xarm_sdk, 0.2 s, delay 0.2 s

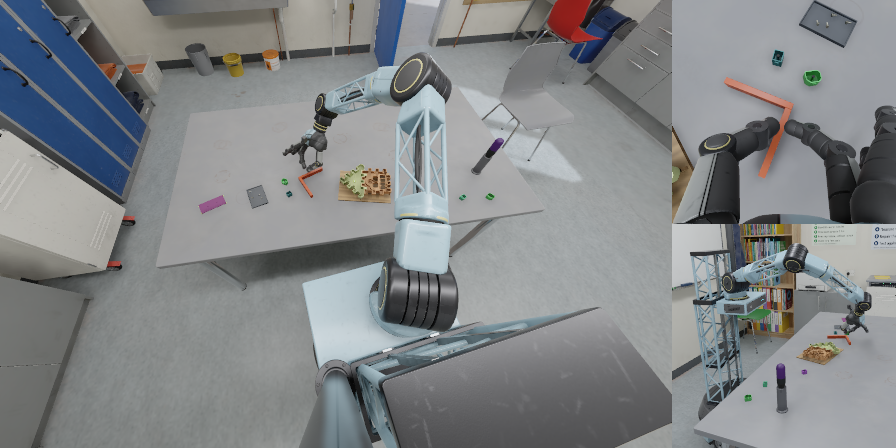R 775 121 66, -31 48 -82, 82 57 3, 5, tips 0 -18 173, 30 118 162, 0 10 173, -30 120 161. Base. Camera 4 186 882, 46 -13 -88, -26 -96 0
arm.set_servo_cartesian([775.5, 120.7, 66.4, 178.0, -34.6, 126.0])
arm.set_gripper_position(28)
arm.move_thumb(0.0, -17.9, 172.5)
arm.move_index(30.3, 118.4, 162.1)
arm.move_middle(0.0, 10.5, 173.0)
arm.move_ring(-30.3, 119.8, 160.9)
base.move(0.0, 0.0, 0.0)

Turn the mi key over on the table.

arm.set_servo_cartesian([761.1, 33.6, 76.8, 178.7, -33.2, 118.0])
arm.set_gripper_position(162)
arm.move_thumb(0.0, -27.6, 175.6)
arm.move_index(30.3, 124.6, 156.5)
arm.move_middle(0.0, 25.1, 177.8)
arm.move_ring(-30.3, 124.4, 157.2)
